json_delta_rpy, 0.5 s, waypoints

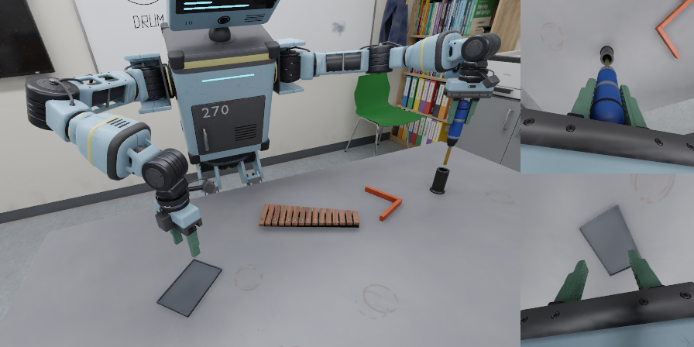R 520 -228 121, 0 0 -100, 86 51 0, 60. L 456 655 269, 0 0 -100, -57 -82 1, 34. Base. Camera 1058 -186 585, -84 25 -49, 32 95 -7

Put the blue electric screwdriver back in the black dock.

{"right": {"position": {"x": -0.1, "y": -0.2, "z": 0.0}, "rotation": {"roll": 0.1, "pitch": 0.0, "yaw": 0.1}}, "left": {"position": {"x": -0.6, "y": -0.1, "z": -47.2}, "rotation": {"roll": 0.5, "pitch": 0.2, "yaw": 0.0}, "grip": 0.18}, "base": {"forward": -0.1, "left": 0.0, "turn_left": 0.0}}
